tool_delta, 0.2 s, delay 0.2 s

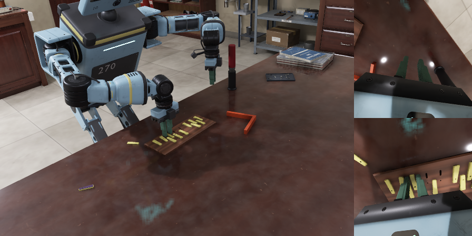R -99 703 1166, -1 100 0, 70 1 71, 18. L 121 628 1490, 0 100 -1, 29 1 96, 26. Base. Camera 731, -4 48 88, 100 8 0

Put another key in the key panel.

R500499476500500500510 L500500500 B500500500
